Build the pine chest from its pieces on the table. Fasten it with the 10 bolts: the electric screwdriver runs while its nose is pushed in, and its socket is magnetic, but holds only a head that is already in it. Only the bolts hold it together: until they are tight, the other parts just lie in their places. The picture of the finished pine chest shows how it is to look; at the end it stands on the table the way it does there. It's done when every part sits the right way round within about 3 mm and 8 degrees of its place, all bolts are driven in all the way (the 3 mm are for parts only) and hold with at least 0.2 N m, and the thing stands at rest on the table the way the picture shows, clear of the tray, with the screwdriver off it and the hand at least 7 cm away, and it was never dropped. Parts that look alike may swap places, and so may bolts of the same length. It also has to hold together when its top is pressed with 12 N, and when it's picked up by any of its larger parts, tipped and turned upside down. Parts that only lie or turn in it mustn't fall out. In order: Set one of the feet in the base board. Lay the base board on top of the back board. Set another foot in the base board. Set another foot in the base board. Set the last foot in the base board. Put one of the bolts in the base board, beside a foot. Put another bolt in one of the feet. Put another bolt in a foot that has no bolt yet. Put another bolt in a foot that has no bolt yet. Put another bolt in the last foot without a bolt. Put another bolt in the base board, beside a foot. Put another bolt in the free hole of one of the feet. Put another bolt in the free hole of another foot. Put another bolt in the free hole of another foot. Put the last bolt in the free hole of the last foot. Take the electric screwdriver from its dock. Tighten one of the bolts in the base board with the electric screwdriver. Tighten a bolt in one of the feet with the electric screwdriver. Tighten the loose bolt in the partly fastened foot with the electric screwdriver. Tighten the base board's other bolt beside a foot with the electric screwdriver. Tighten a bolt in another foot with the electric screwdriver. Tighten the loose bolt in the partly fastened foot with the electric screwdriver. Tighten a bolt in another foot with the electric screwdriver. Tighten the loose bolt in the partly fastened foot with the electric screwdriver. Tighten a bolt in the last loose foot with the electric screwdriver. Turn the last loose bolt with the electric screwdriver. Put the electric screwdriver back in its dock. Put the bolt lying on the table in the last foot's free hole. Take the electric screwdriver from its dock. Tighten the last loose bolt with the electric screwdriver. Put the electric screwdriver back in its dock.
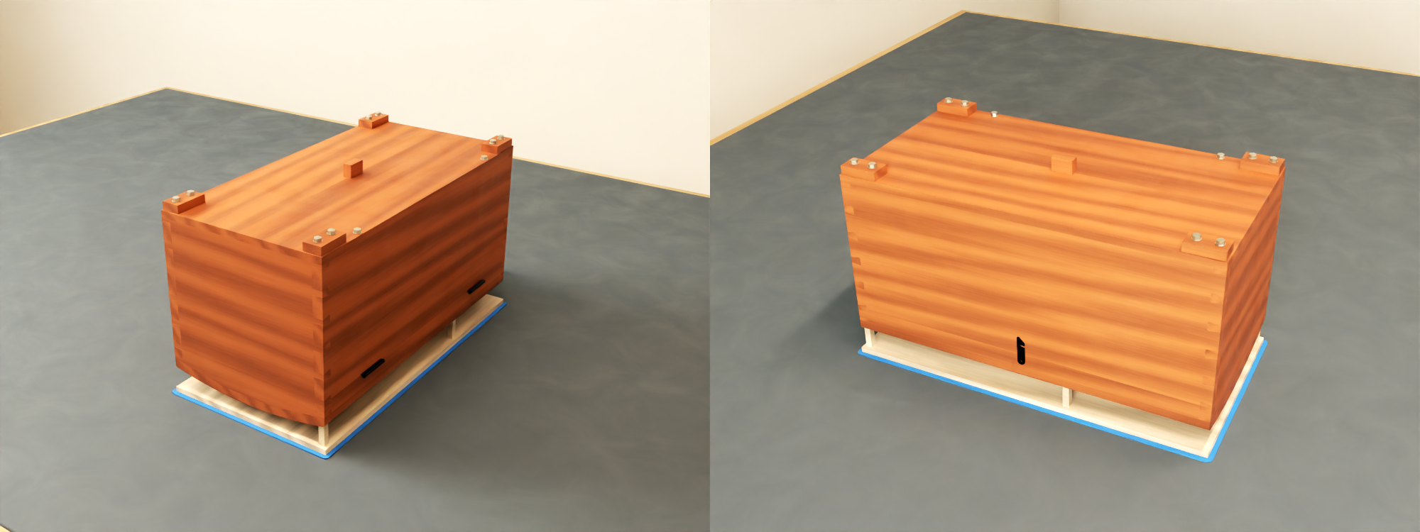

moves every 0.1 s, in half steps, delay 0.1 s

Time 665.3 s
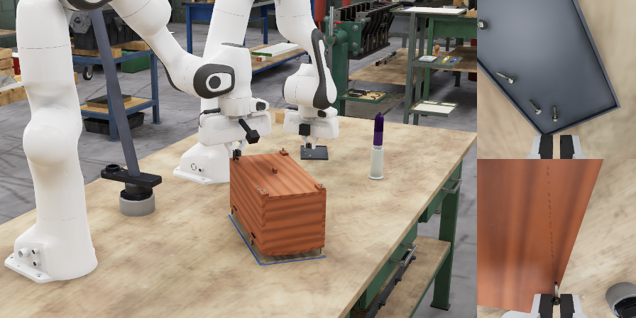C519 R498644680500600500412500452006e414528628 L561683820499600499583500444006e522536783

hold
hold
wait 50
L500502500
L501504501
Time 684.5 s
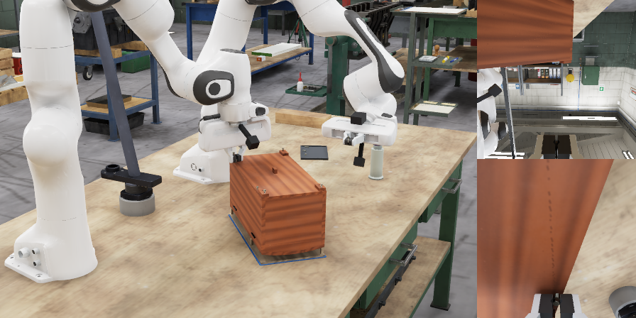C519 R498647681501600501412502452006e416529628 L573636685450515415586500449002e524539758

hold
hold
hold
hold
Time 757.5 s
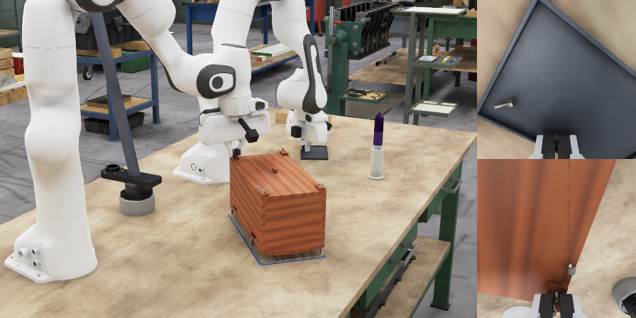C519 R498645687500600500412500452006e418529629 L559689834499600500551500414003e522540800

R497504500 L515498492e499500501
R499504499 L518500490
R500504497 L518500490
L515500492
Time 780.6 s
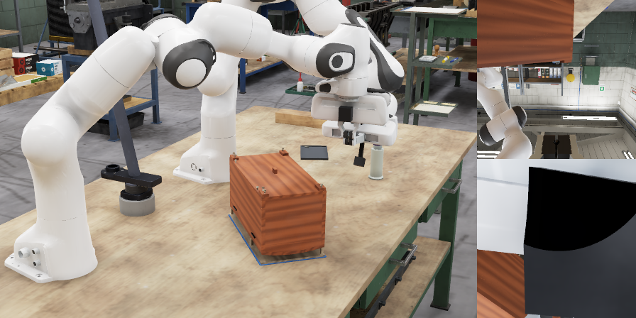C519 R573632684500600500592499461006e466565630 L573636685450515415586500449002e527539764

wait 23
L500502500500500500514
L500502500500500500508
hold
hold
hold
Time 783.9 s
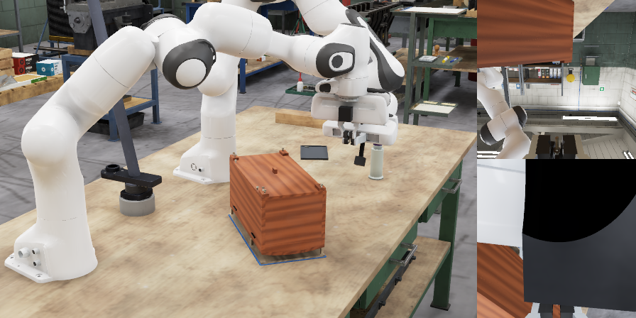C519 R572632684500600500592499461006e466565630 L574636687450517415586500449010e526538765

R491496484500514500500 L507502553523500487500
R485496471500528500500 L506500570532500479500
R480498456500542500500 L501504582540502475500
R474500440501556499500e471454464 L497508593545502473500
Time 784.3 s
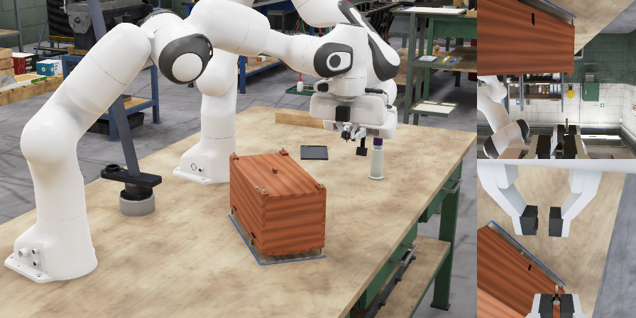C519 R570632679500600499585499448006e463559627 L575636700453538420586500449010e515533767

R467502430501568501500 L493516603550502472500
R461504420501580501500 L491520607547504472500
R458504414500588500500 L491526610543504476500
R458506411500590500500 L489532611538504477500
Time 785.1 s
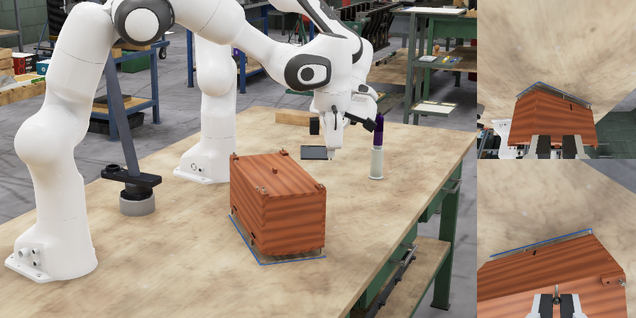C519 R555634647500600500480500402006e445541618 L571647745472586457584500446010e493526773

R475514445500586500500 L488536607525504486500
R480518456500576500500 L488536607522504486500
R485518468499564501500 L489536608521502487500
R490518480499550501500 L491538607521502487500
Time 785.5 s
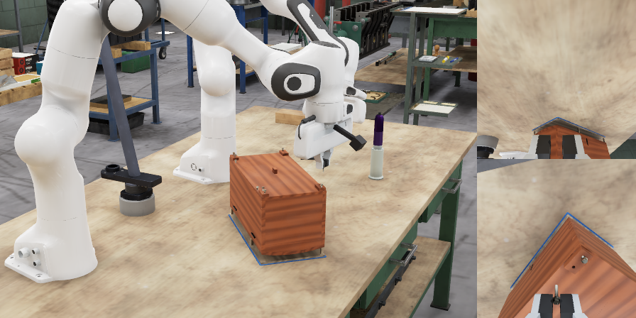C519 R549638636500600500428500431006e441538617 L569654767482594472583499444010e491526775

R494516487500538500500 L491540607519504488500
R498514494500522500500 L488540607518504490500
R500510500500510500500 L489538608518502490500
R500508500 L487540608516502491500
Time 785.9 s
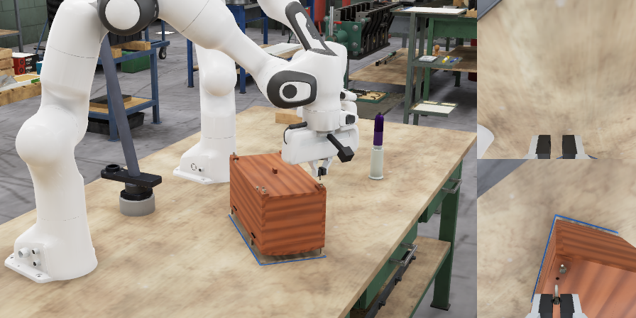C519 R548641633500600500413500451006e442539618 L567662790489598484582500443010e496527779

R500506500500502500500 L487540608513502491500
R500502500 L487540608512502492500
L489538608512502492500
L488538607510504494500
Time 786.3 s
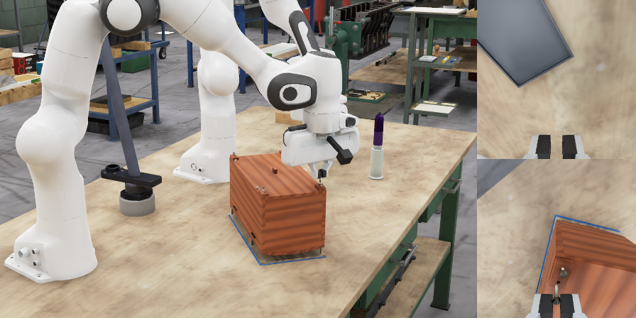C519 R548642633500600500412500452006e442539618 L565670812495600492581499441010e506529785

L490538606510504494500e551524545
L488538601509502495500
L489536593507502496500
L491532577
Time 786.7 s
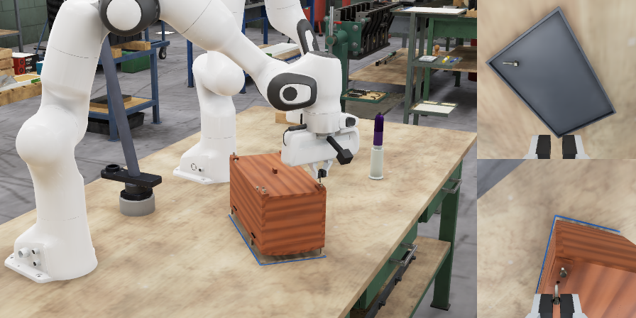C519 R548642633500600500412500452006e442539618 L563678834499600498579500439010e515535794

L494528562504502499500
L495522542
L496516528
L498510515501500499500
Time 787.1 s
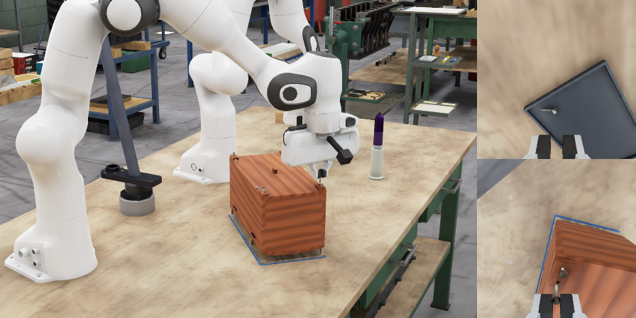C519 R548642633500600500412500452006e442539618 L561683845499600500578500438010e520539800

L498508504
hold
hold
hold
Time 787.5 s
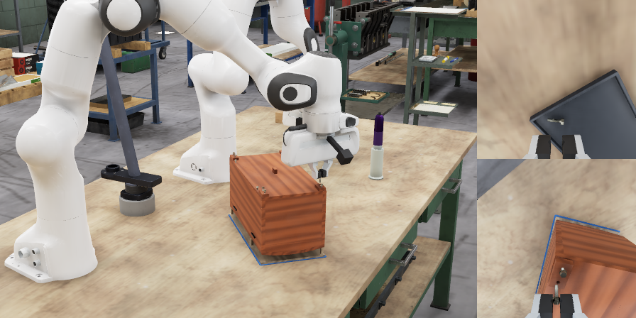C519 R548642633500600500412500452006e442539618 L561684846500600500578500438010e520539801

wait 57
L500502500
R500502500 L501506499
L504510496
R497504500 L506516495
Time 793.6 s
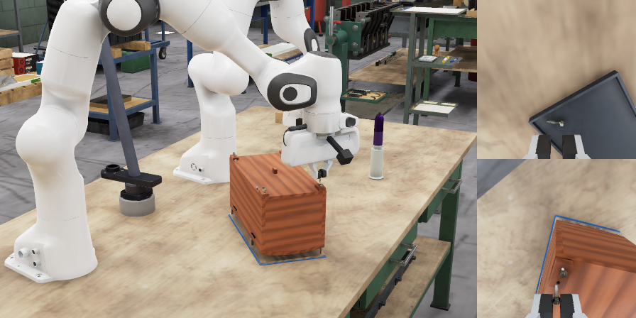C519 R548642633500600500412500452006e442539618 L562685846500600500578500438010e521540802

R497506500 L504516496
R497506500 L503516497
R500506500 L501510499
R500508500 L501508499
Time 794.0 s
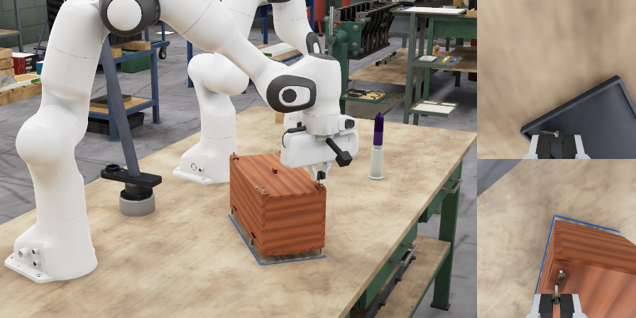C519 R548643633500600500412500452006e442539618 L562688845500600500578500438010e523542803

hold
R500504500 L500502500
R500502500
hold
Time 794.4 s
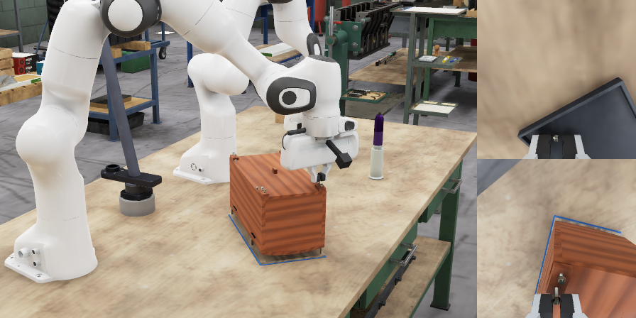C519 R548644633500600500412500452006e443539618 L562689845500600500578500438010e524542804

hold
hold
hold
hold
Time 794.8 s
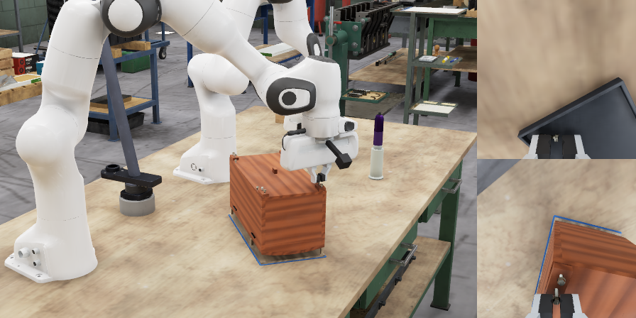C519 R548644633500600500412500452006e443539618 L562689845500600500578500438010e524542804

hold
hold
hold
L500502500
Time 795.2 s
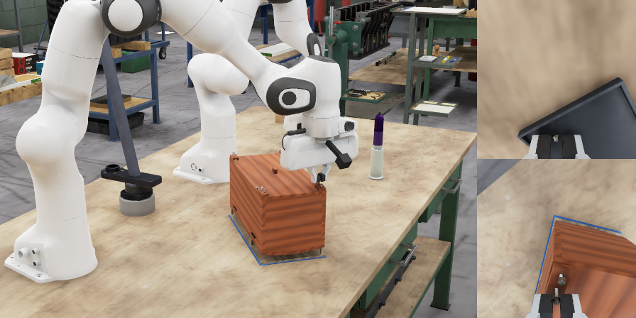C519 R548644633500600500412500452006e443539618 L562689845500600500578500438010e524542804

hold
R500502500
L500500500
R500504500
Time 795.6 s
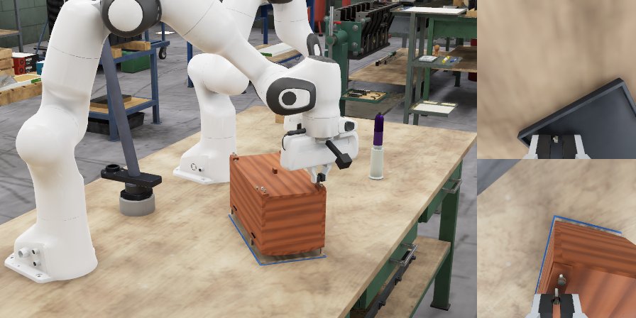C519 R548644633500600500412500452006e443539618 L562689845500600500578500438010e524543804

R500506500
L500500500500498500490
R500504500
L500500500500500500500
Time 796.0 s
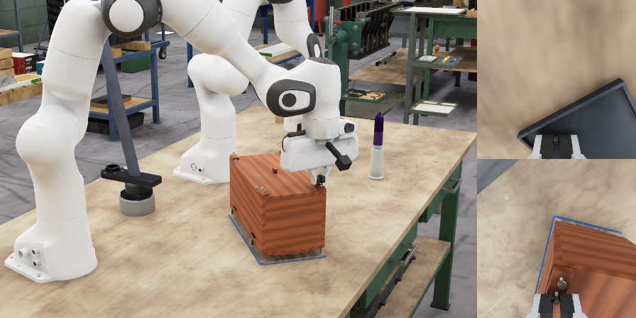C519 R548645633500600500412500452006e443540618 L562689845500600500579500438003e524543804

hold
hold
R500502500
hold
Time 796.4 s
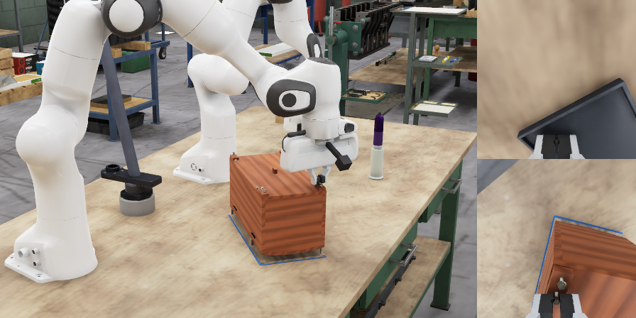C519 R548645633500600500412500452006e443540618 L562689845500600500578500438003e524543804

R499502499
hold
R500502497 L502500496
L503500492
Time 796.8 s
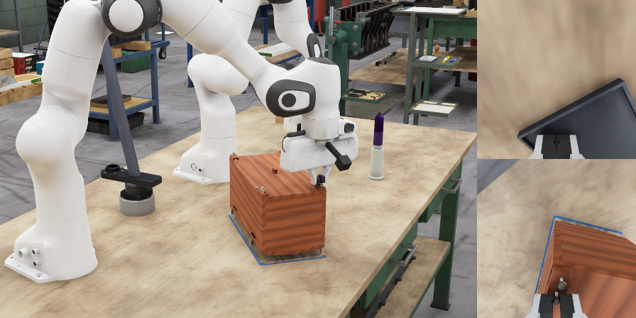C519 R548645633500600500412500452006e443540618 L562689845500600500578500438003e524543804

R501502499 L505500485
L508500482
L508500482
L506500486
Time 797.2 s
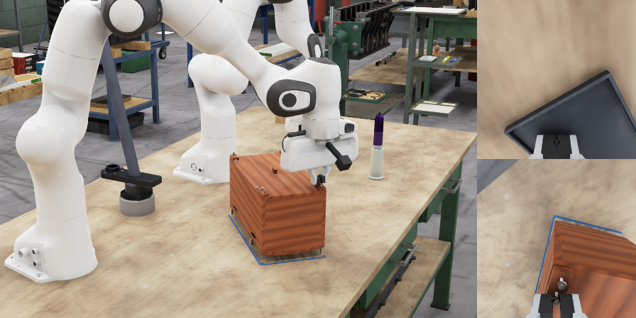C519 R548645633500600500412500452006e443540618 L564689842500600500578500438003e525542802

L503500492
L502500496
hold
hold
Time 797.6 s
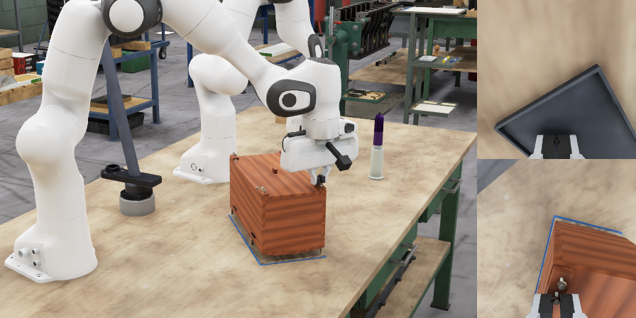C519 R548645633500600500412500452006e443540618 L564689840500600500578500438003e525542801

L500500500
hold
hold
hold
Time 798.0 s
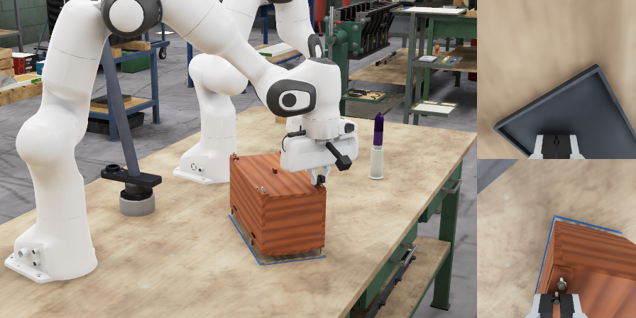C519 R548645633500600500412500452006e443540618 L564689840500600500578500438003e525542801

hold
hold
hold
hold
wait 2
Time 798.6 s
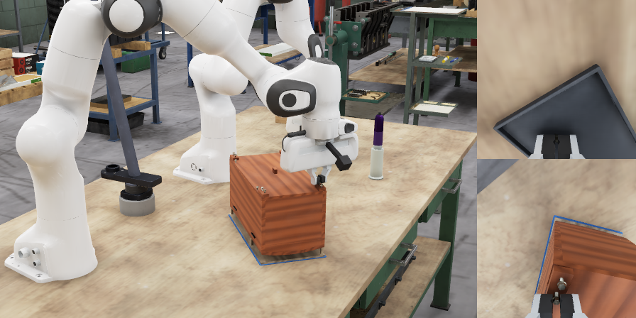C519 R548645633500600500412500452006e443540618 L564689840500600500578500438003e525542801

hold
hold
R499502499499500501514 L500500500500500500515
R499502499499500501505 L500500500500500500506
hold
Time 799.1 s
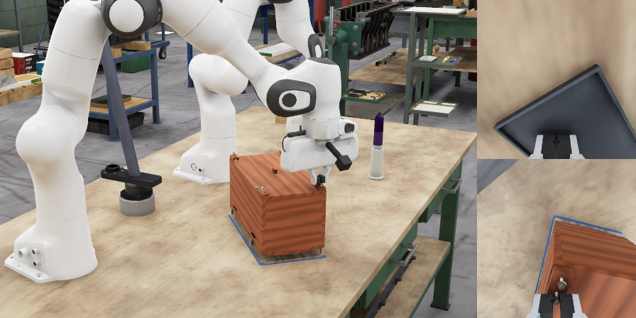C519 R548645633499600500412499452009e443540618 L564689840500600500578500438003e525542801

hold
R501500501
hold
hold
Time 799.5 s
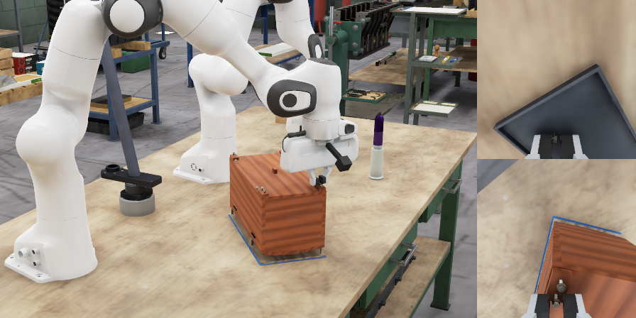C519 R548646633499600500412499452011e444540618 L564689840500600500578500438007e525542801

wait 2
R500498500
R500496500 L500496500
R500492500500498500500 L500494500500496500500
R501486501500494500500 L500490500500488500500
R501482504500486500500 L500488500500478500500
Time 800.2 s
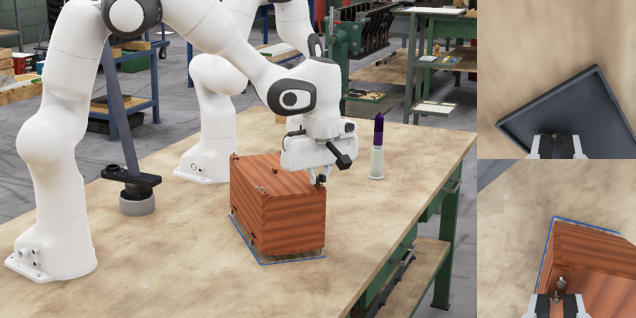C519 R548644633499600500413499450011e443539618 L564688840500600500581500441007e524541801

R502480509500474500500 L499486501500466500500
R505478514500460500500 L499488501500454500500
R511474522500446500500 L497486503500442500500
R516472534500434500500 L499486501500430500500
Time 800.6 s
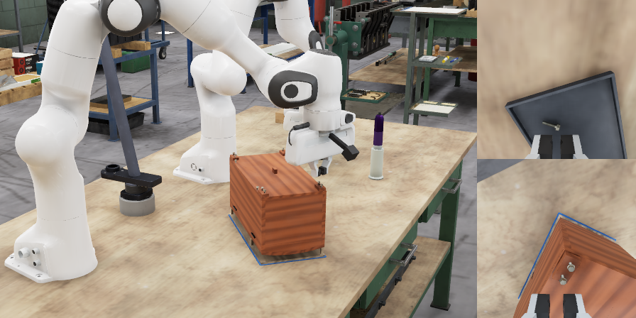C519 R549639636500600499431499428011e442539618 L564685841500600500596500470007e523540797

R522476542500424500500 L499488501500422500500
R528478555500418500500 L499490501500418500500
R533478567500416500500 L500490503500418500500
R537478577500414500500 L499492501500422500500e508500476
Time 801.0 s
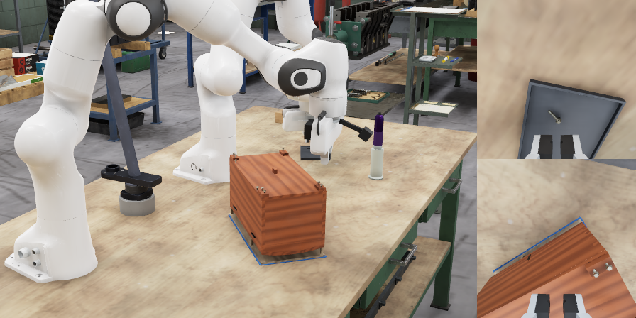C519 R555634647500600499484499401011e446542619 L564683841500600500595500530007e523539793

R539480583500414500500 L499496501499428501500
R542482586500414500500 L499500501500440500500
R542482589501416499500 L499504501501450501500
R542484586503418500500 L500506500501464501500
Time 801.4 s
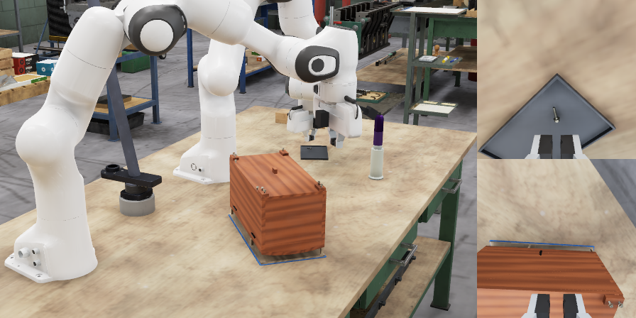C519 R563630665500600499546499411011e455550622 L563682841500600500571500570007e526539790

R539486580500422500500 L500506500500476500500
R533490570500430500500 L500506500500486500500
R526492560501442499500 L500504500
R522496542501456499500 L500502500
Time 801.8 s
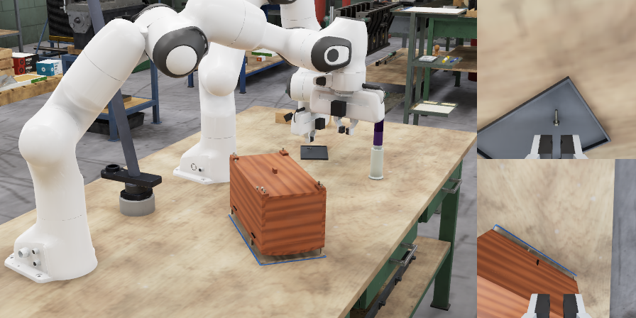C519 R571627680500600500585500447011e464561628 L563684841500600500562500579007e527540790

R515498532500468500500
R509500519500482500500
R504502510499492499500
hold
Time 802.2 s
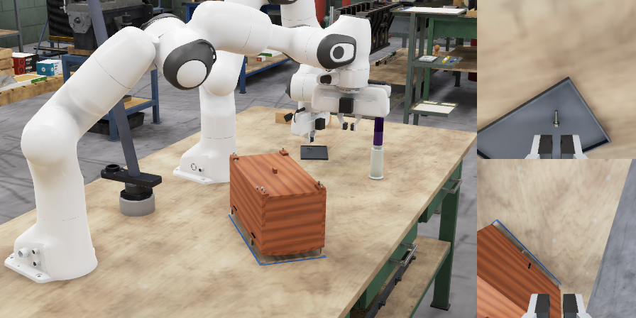C519 R573627685500600500592500462011e466565631 L563684841500600500562500578007e527540790

hold
hold
R500500500
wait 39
L499502501
L497506503
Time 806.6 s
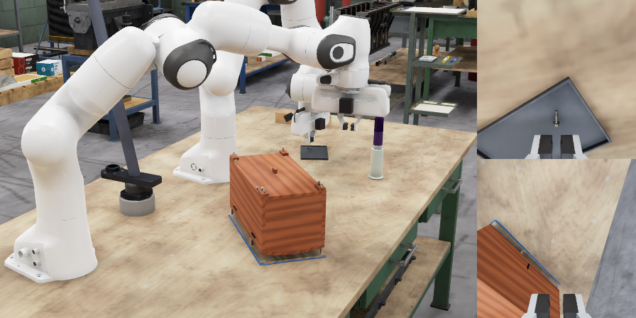C519 R573627685501600499592499462011e466565631 L563684841500600500562500578007e527540790

L494512505
L490518506
L490520506
L493520507
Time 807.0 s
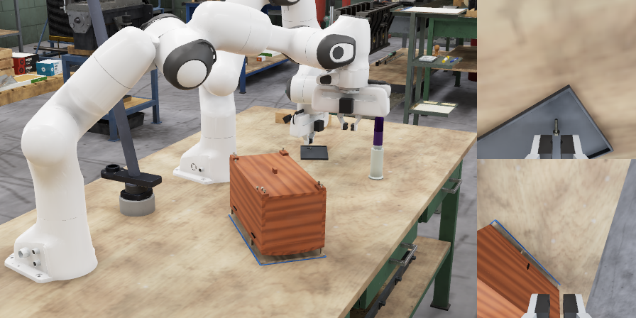C519 R573627685501600500592499462011e466565631 L562687842500600500562500578007e529542792

L497516505
L497512503
L500506500
hold
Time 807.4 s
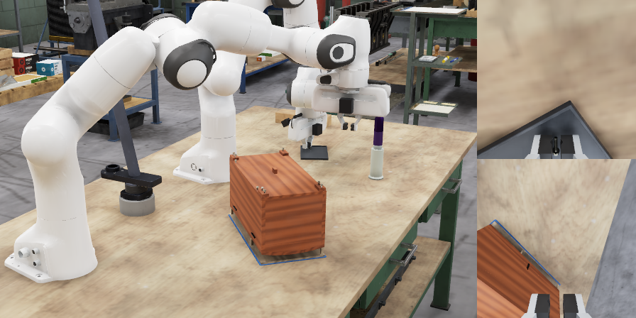C519 R573627685501600500592499462011e466565631 L561689843500600500562500578007e531544794

L500502500
hold
hold
hold
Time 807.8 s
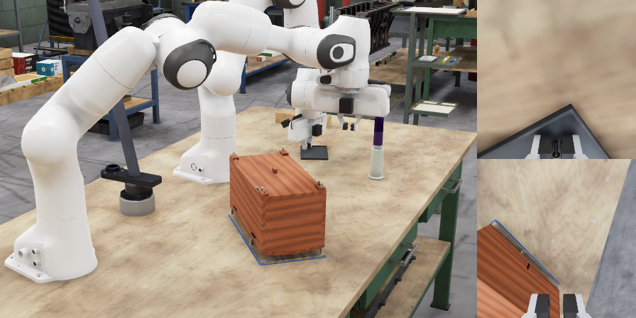C519 R573627685501600499592499462011e466565631 L561690843500600500562500578007e531544794

hold
hold
hold
hold
L500500500500498500493
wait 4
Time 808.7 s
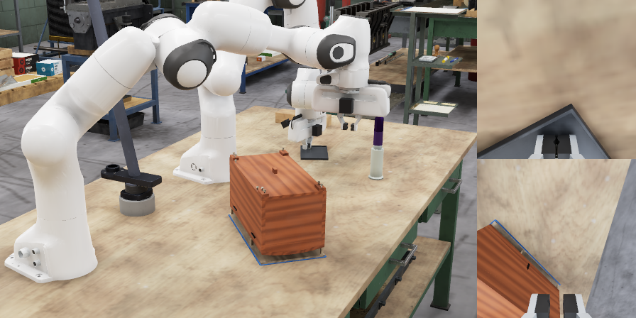C519 R573627685501600499592499462011e466565631 L561690843500600500561500579002e531544794

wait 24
L500498500
L500496500
L501490499499504499500
L500482494496510496500
L501472489493518493500
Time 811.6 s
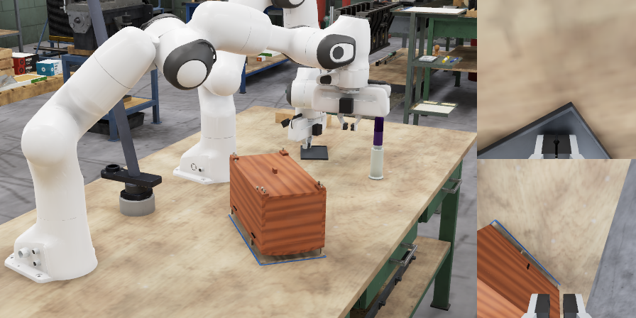C519 R573627685500600499592499462011e466565631 L561689843501600500563500578002e529542794

L504462478488526489500
L506456462482536486500
L507448448477544483500
L508444431474548483500
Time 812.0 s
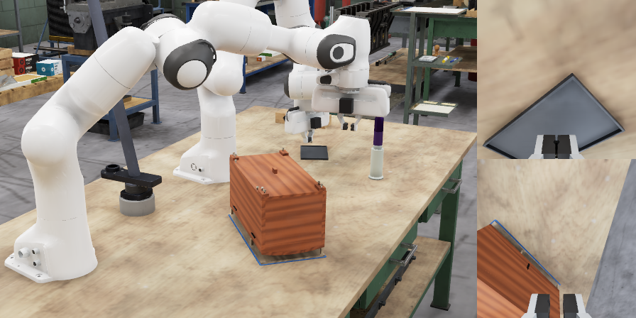C519 R573627685500600499592499462011e466565631 L562680837508599489579500562002e517535793

L509442414471548483500
L509446401470548487500
R500500500 L510450397471542491500
L511454392471538494500
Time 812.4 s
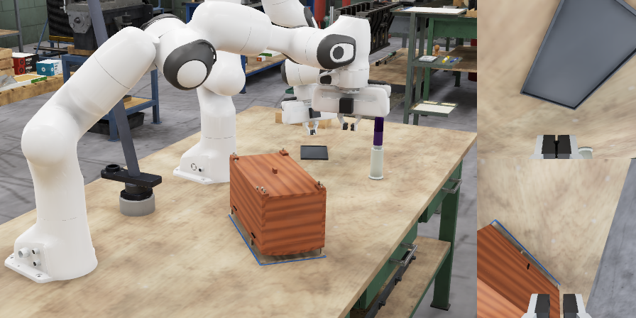C519 R573627685500600499592499462011e466565631 L564669818511594467595500530002e503529787

L511456389473534494500
L509458387475532496500
L508460389475528499500
L508460389474526501500
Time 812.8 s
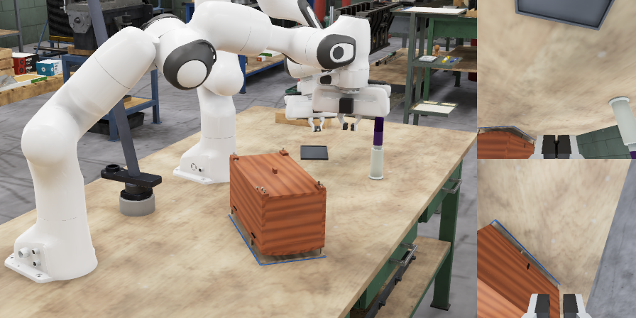C519 R573627685500600499592499462011e466565631 L566660795504586449600500507002e496527781

L509462387477526502500
L511464389477524502500
L509464387477522502500
L509466387476522503500
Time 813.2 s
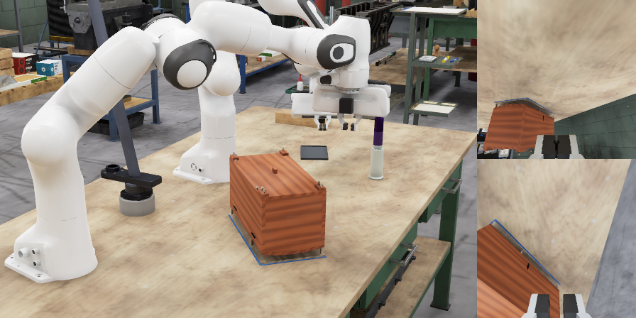C519 R573627685500600499592499462011e466565631 L567652772493577436599500489002e493526777

L509466387477520504500
L511468389476518506500
L511470389476518506500
L511472386477518507500
